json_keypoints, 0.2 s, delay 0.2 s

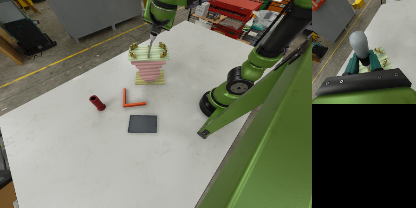R 385 91 1094, 66 -54 -52, -73 -61 -29, 32. Camera 28 452 1291, 36 -36 -86, -71 -71 0
{"arm": {"points": [305.8, 156.6, 1155.9, 404.3, 107.4, 1101.5, 366.1, 75.4, 1086.3]}}

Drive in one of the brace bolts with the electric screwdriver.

{"arm": {"points": [286.9, 137.9, 1147.7, 386.4, 90.6, 1095.8, 356.6, 66.0, 1078.3]}}
